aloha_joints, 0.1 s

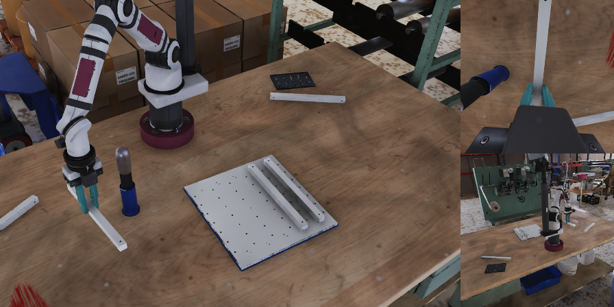R joints 55 38 100 -13 47 -72, 243 -348 80, 1 -3 -100, 9 -100 3, 17. Camera 1101 -553 968, -61 45 -65, 57 82 3
[0.959, 0.656, 1.747, -0.222, 0.826, -1.257, 0.21]

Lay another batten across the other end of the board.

[0.899, 0.561, 1.740, -0.220, 0.856, -1.201, 0.00]
